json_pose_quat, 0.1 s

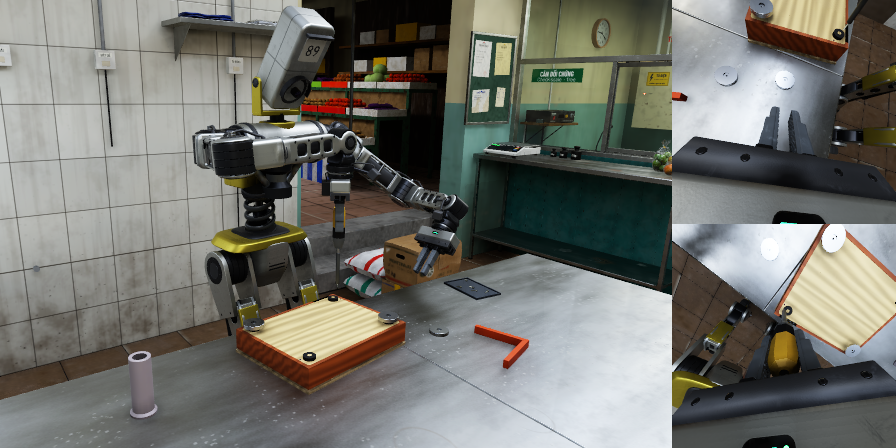R 351 -50 254, 0 0 -100, 71 -71 0, 31. L 446 175 110, 0 -68 -73, -100 -1 1, 15. Base. Camera 1262 -963 587, -69 68 -25, 70 71 2
{"right": {"position": [0.351, -0.050, 0.254], "rotation": [0.001, -0.923, -0.384, 0.000], "gripper": 0.031}, "left": {"position": [0.446, 0.175, 0.110], "rotation": [0.260, 0.662, -0.654, 0.257], "gripper": 0.015}, "base": [0.000, 0.000, 0.000]}

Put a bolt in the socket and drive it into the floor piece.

{"right": {"position": [0.347, -0.053, 0.245], "rotation": [0.001, -0.923, -0.384, 0.002], "gripper": 0.000}, "left": {"position": [0.450, 0.217, 0.100], "rotation": [0.165, 0.732, -0.634, 0.186]}}
